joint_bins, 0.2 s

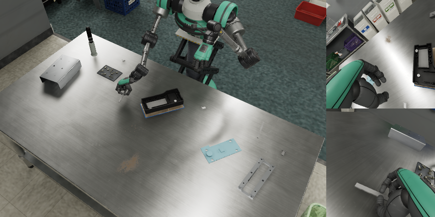R joints 57 0 -35 60 -15 -94 107, 678 -136 30, 29 7 -95, 24 -97 1, 0, tips 17 37 106, 19 57 107, 7 45 63, -10 43 56, -22 42 51. L joints 70 52 -23 118 61 -112 39, 487 260 321, -4 1 -100, -100 -2 4, 19, tips 15 -30 125, 24 -64 125, 6 -64 125, -10 -40 66, -22 -39 60. Torso joints 204. Base. Camera 1525 736 1349, -52 -36 -77, -56 83 -1

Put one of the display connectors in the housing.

115 146 120 178 136 117 103 1 128 128 128 128 128 128 128 128 128 128 128 128 128 128 128 171 123 93 118 145 118 148 52 128 128 128 128 128 128 128 128 128 128 128 128 128 128 128 130 128 128 128
